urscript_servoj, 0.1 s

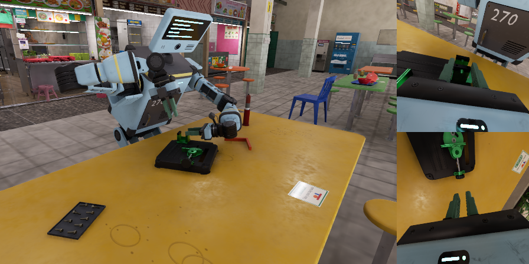R joints 151 69 -99 124 -82 84 -65, 463 -296 253, 32 12 -94, 81 48 34, 15. L joints 96 5 -84 65 146 -95 82, 368 -81 96, -90 -41 -16, -41 91 1, 39. Torso joints 346. Base. Camera 1120 -975 529, -57 74 -35, 78 62 3
servoj([2.6330, 1.2124, -1.7196, 2.1660, -1.4350, 1.4601, -1.1333]) # right
rq_move(220) # right
servoj([1.6836, 0.0888, -1.4631, 1.1300, 2.5459, -1.6519, 1.4377]) # left
rq_move(165) # left
set_torso([0.346])
set_base([0.000, 0.000, 0.0000])

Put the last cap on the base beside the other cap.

servoj([1.6781, 0.0880, -1.4647, 1.1260, 2.5416, -1.6524, 1.4321]) # left
rq_move(189) # left
